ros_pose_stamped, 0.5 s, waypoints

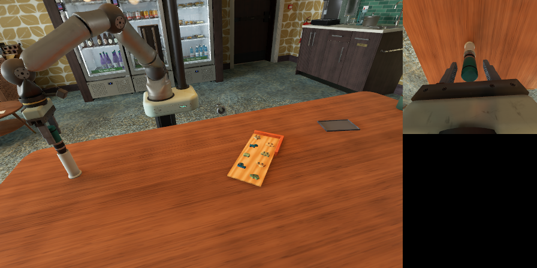R 513 -387 187, 0 0 -100, 100 9 0, 62. Base. Camera 1216 15 522, -84 15 -53, 22 97 -8
pose: {position: {x: 0.5127, y: -0.3873, z: 0.1870}, orientation: {x: 0.676, y: 0.737, z: 0.000, w: 0.002}}
gripper: {position: 0.0620}
base: {forward: 0.0000, left: 0.0000, turn_left: 0.000}

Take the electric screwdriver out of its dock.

pose: {position: {x: 0.5118, y: -0.3884, z: 0.1557}, orientation: {x: 0.676, y: 0.737, z: 0.000, w: 0.003}}
